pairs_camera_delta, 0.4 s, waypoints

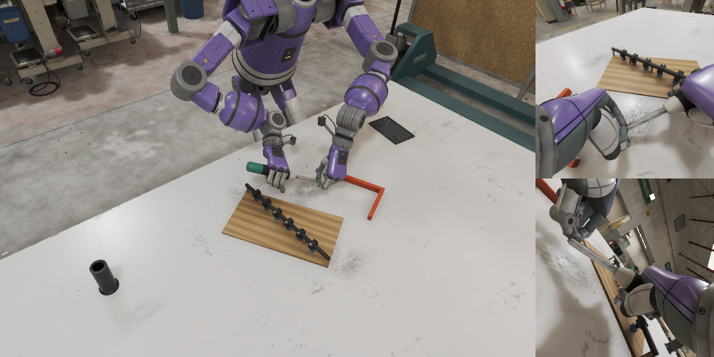R 17 42 1129, -24 96 18, 32 25 -92, 0, tips 35 64 103, 20 37 69, 6 36 68, -9 34 62. L 156 10 1166, -45 50 74, -14 -85 50, 0, tips 17 -40 106, 19 -53 107, 7 -45 63, -10 -43 56. Base. Camera 1596, 1 -72 -69

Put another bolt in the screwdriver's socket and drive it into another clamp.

R: position x=+3 y=-1 z=+0 rotation rx=+0.0 ry=+0.3 rz=+0.4 thumb thumb_x=-1 thumb_y=+1 thumb_z=-1 index index_x=+1 index_y=+9 index_z=-12 middle middle_x=+1 middle_y=+7 middle_z=-9 ring ring_x=-1 ring_y=+10 ring_z=-8 | L: position x=+3 y=+4 z=+2 rotation rx=-3.0 ry=+1.1 rz=+9.1 thumb thumb_x=+3 thumb_y=-4 thumb_z=-2 index index_x=+1 index_y=+5 index_z=-3 middle middle_x=+0 middle_y=+0 middle_z=+0 ring ring_x=+0 ring_y=+0 ring_z=+0 | base forward=+0 left=-1 turn_left=+0.0
